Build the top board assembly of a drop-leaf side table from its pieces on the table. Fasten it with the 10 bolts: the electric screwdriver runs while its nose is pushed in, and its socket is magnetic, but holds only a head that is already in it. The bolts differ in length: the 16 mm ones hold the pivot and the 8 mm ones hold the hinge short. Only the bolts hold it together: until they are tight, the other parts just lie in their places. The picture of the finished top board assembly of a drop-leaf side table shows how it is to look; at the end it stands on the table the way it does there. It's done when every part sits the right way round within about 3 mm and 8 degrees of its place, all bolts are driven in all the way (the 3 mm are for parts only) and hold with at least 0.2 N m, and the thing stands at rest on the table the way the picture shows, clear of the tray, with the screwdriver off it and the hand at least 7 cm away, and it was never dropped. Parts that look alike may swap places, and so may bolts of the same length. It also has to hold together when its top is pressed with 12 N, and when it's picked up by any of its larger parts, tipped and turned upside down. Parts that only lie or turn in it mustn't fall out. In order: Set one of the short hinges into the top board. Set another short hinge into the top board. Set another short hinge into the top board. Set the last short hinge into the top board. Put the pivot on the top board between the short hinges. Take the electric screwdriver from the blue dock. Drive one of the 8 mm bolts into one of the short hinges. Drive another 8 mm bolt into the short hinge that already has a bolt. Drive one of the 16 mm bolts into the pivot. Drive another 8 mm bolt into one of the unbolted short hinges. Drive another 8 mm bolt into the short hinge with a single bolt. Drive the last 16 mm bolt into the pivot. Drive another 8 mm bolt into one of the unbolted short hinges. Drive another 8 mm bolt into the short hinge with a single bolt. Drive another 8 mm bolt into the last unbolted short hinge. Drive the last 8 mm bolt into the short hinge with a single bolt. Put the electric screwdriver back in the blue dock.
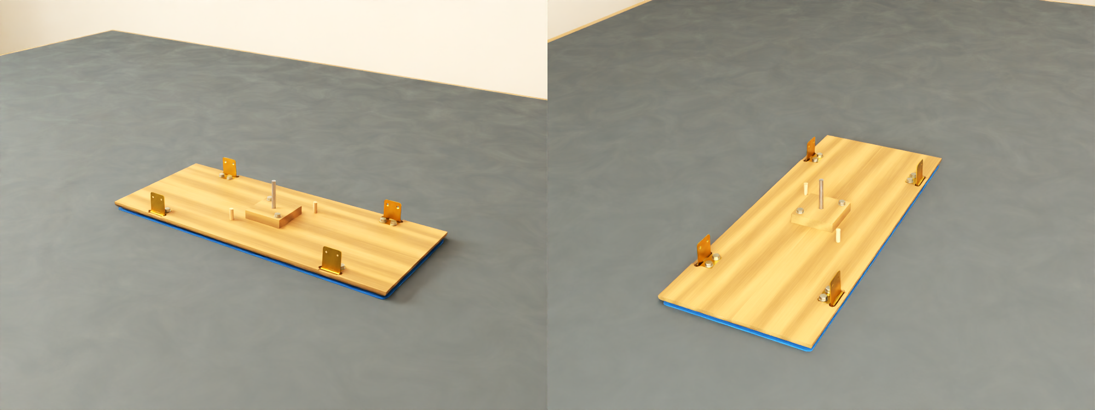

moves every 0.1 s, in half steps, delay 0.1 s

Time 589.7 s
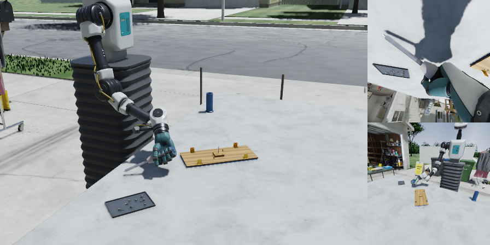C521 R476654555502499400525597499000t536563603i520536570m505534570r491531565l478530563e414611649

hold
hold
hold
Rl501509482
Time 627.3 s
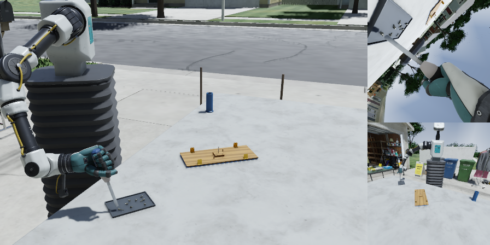C521 R444630496576489436564499577000t536563603i520536570m506534570r491531564l479530563e366561527

hold
R502496502502500502500
Rm500511492l500509483
Ri500510486r498513491
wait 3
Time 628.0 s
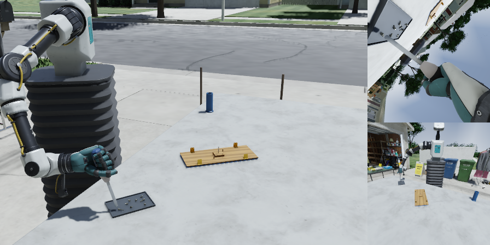C521 R444630495577490437564499577000t536563603i520536570m506534570r491531564l478530563e367560526

Rr499513490
hold
hold
Ri501510486l499508483
Rm499511491
hold
hold
hold
hold
hold
Rl500509483
hold
Rl501509483
hold
hold
hold
hold
Rm500511492
Ri502510486
hold
Rr498512490
hold
Rl500508483
hold
Ri501510486
hold
hold
hold
hold
hold
hold
Rm500511491
hold
Ri500510486
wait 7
R502496502500500502500
R504500502i501510486r499513490
R506502504m499511492l500508483
R506502504500500502500
R504500502
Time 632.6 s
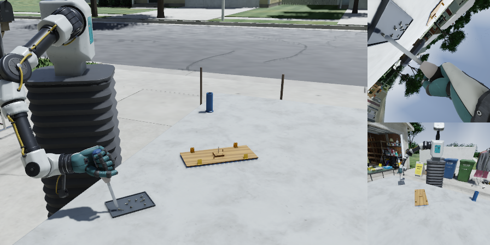C521 R445631496577490437564499577000t536563603i520536570m505534570r491531564l478530563e367562527

hold
R502498502
hold
hold
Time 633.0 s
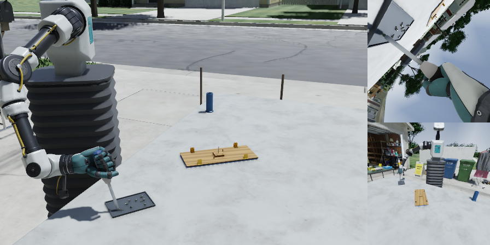C521 R445632495577490437564500577000t536563603i520536570m505534570r491531564l478530563e366562527

R502496504
hold
hold
R502496502
hold
Rr498513490
Ri502510485m500511491
R502496502
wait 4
Ri501510486
hold
hold
R502496504
hold
R504496502m500511492
hold
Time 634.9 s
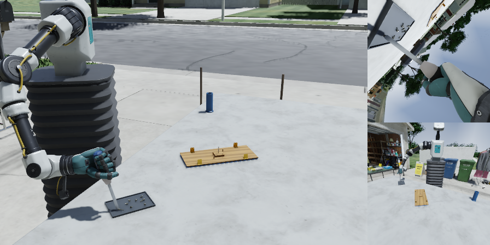C521 R445632496577490437564500577000t536563603i520536570m506534570r491531564l478530563e366563527

R502496502l500509483
hold
hold
R502496502i500510486
hold
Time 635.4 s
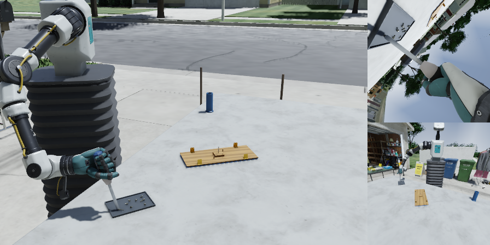C521 R445633495577490437564500577000t536563603i520536570m506534570r491531564l478530563e366563527

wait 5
Ri501510486
hold
hold
hold
R500496504500502502500
